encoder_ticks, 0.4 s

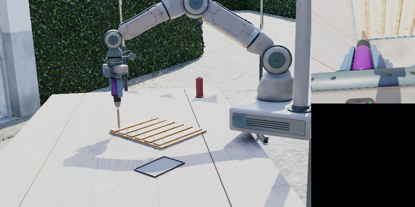R joints -20 50 17 68 -14 64 -39, 622 308 169, 0 0 -100, -97 24 0, 31. Torso joints 504. Base. Camera -453 1706 574, 52 -82 -25, -85 -53 -4
1826,2615,2241,2820,1887,2779,1599,31,504,0,0,2048

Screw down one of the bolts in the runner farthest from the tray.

1825,2619,2240,2821,1886,2773,1600,1,504,0,0,2048
